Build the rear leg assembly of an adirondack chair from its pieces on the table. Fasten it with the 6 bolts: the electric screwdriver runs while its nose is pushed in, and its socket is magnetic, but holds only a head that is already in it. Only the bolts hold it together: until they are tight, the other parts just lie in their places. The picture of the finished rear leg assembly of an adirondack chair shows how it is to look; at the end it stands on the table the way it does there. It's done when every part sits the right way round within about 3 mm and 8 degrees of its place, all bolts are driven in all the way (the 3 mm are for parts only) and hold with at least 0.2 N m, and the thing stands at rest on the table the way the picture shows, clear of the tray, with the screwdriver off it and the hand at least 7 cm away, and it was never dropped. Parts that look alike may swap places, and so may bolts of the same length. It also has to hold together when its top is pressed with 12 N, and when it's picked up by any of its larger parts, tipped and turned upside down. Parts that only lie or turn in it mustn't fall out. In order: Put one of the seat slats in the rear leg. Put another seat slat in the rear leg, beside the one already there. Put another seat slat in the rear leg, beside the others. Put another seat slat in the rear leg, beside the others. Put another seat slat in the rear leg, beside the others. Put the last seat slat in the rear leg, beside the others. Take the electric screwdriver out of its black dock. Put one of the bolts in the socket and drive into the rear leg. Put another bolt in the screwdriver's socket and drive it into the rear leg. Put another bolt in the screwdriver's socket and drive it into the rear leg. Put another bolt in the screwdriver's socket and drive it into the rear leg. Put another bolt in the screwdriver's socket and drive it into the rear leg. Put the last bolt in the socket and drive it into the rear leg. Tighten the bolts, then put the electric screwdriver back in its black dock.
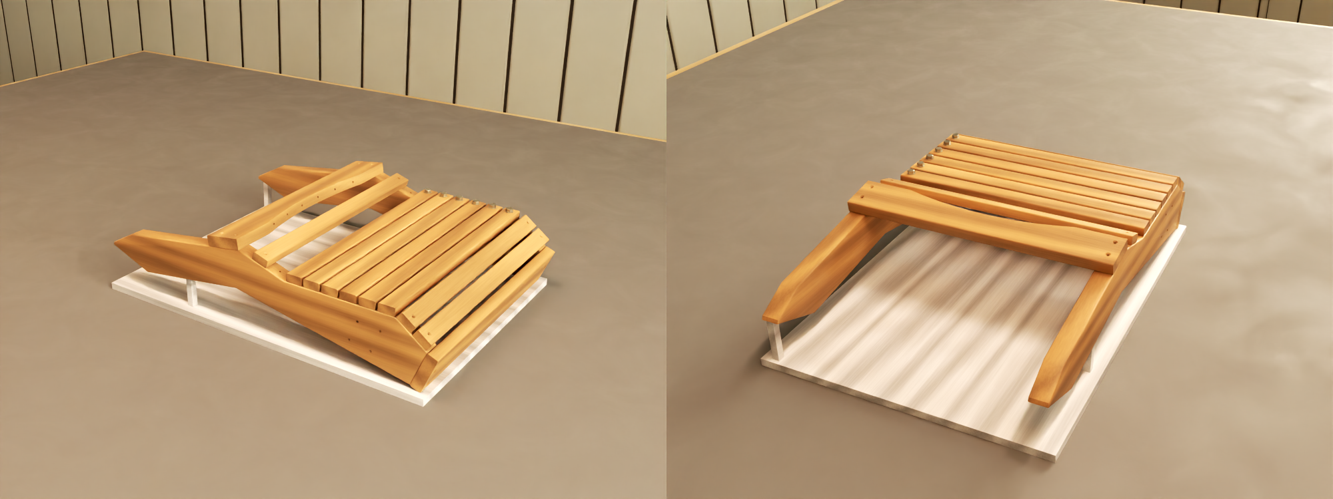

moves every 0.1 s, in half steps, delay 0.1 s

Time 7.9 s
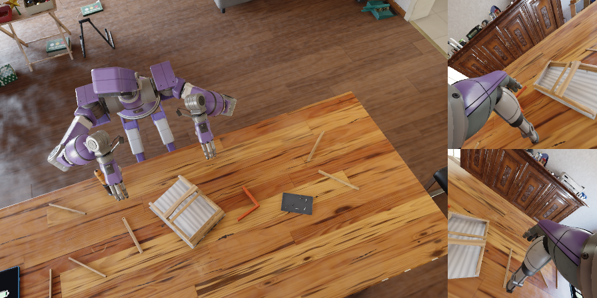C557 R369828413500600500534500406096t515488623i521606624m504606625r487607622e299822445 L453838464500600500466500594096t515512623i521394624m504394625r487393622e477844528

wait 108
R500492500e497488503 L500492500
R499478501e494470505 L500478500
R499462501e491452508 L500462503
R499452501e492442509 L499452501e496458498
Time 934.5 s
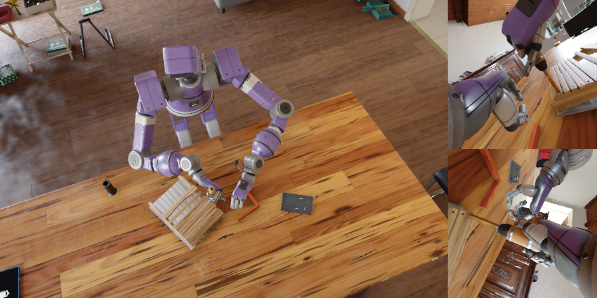C557 R462859398495539408600504496000t565596579i521531575m505528562r489527554e374861464 L486881409481589459537545581002t518466607i518440608m507457574r490460566e544837509

hold
hold
Ri501500494
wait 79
R499508499
R499502499
R500498500
R500496500
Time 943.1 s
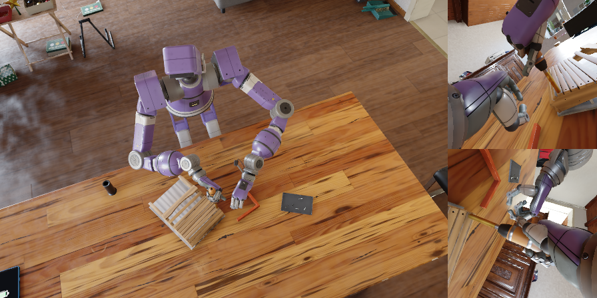C557 R461859398495539408600504496000t565596579i521531575m505528562r489527554e374861464 L486881409481589459537545581002t518466607i518440608m507457574r490460566e544837509

R499496501
R499496501
R500494500
R500492500
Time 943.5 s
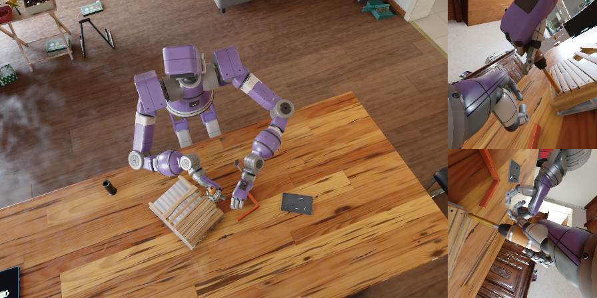C557 R461858398495538408600505496000t565596579i521531575m505528562r489527554e374861464 L486882408481589459537545581002t518466607i518440608m507457574r490460566e544837509

hold
hold
hold
hold
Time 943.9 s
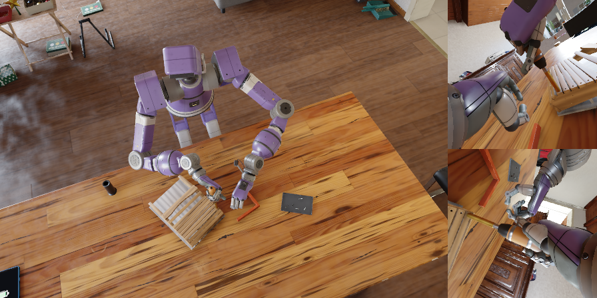C557 R461857398494537407600505496000t566596579i521531575m505528562r489527554e374860464 L486881408481589459537545581002t518466607i518440608m507457574r490460566e544837509

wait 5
R504498502500500503500
R508496500500500506500
R508496503498500504500
R501498507496500498500
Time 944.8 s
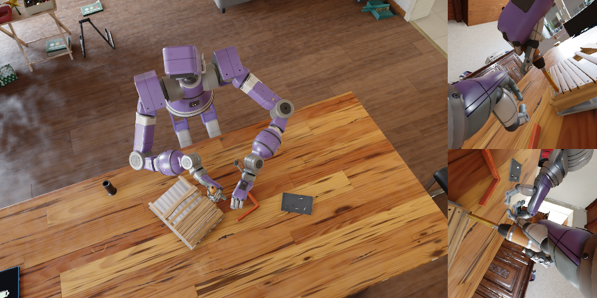C557 R462857398494536407600507496000t566596579i521531575m505528562r489527554e375860463 L486881408481589459537545581002t518466607i518440608m507457574r490460566e544837509

R494502508498500494500
R488500505502500490500
R489500499506500492500
R492502494509500495500
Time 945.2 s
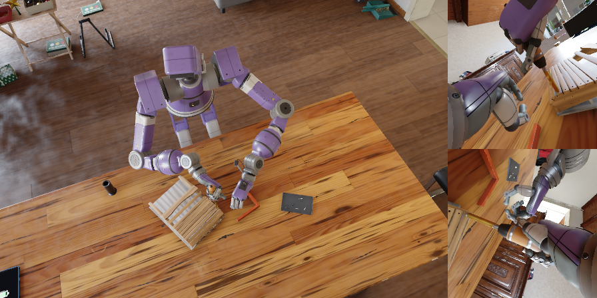C557 R461857399495535406600503496000t566596579i521531575m505528562r489527554e374861465 L486882408481589459537545581002t518466607i518440608m507457574r490460566e544837509

R496502490508500500500
R502502490507500505500
R507500493505500509500
R511500498502500509500
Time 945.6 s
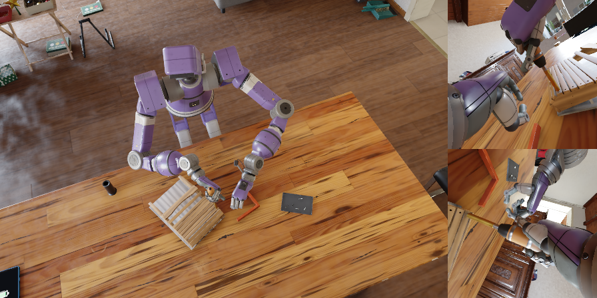C557 R461857397495539408600504496000t566596579i521531575m505528562r489527554e373860464 L486882408481589459537545581002t518466607i518440608m507457574r490460566e544837509

R510498502497500505500
R507496507494500502500
R501496510496500498500
R494498505500500494500
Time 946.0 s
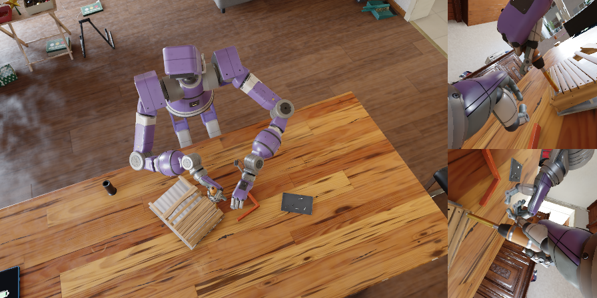C557 R462857398493536407600507496000t566596579i521531575m505528562r489527554e376860463 L486882408481589459537545581002t518466607i518440608m507457574r490460566e544837509

R493500501
hold
hold
hold
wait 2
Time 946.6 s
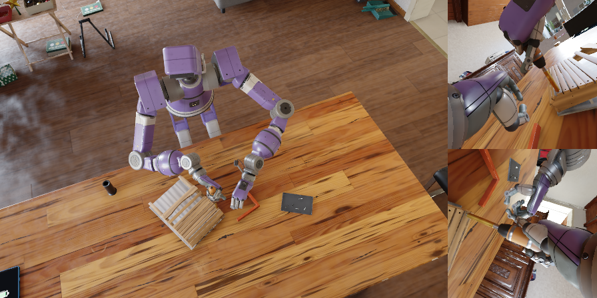C557 R462857398494537407600505496000t566596579i521531575m505528562r489527554e374860464 L486882408481589459537545581002t518466607i518440608m507457574r490460566e544837509

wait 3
R500498500
R500490500
R500482500
R499478501
R499480501
hold
